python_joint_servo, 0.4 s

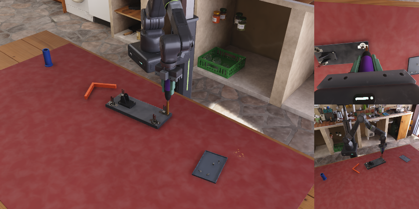R joints -74 47 70 0 62 48, 282 543 153, 1 1 -100, -44 90 0, 30. Torso joints 438. Base. Camera 938 1596 971, -40 -70 -59, -87 50 0
arm.servo_j([-1.294, 0.825, 1.222, -0.006, 1.083, 0.845])
arm.gripper.move(0.030)
torso.move(0.438)
base.move(0.000, 0.000, 0.000)

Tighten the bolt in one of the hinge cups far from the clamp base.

arm.servo_j([-1.293, 0.834, 1.220, -0.001, 1.082, 0.841])
arm.gripper.move(0.000)
